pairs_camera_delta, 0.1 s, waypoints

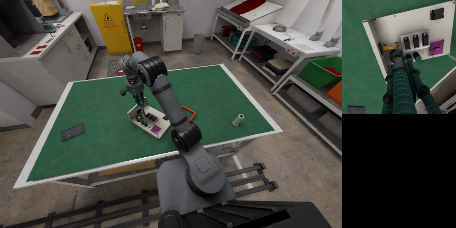R -213 -74 815, 0 59 80, 100 3 -3, 30. Base. Camera 771, 0 -60 -80

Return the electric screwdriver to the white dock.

position x=+3 y=-9 z=-11 rotation rx=+0.0 ry=+0.7 rz=+0.1 grip=-29 | base forward=+0 left=+1 turn_left=+0.0
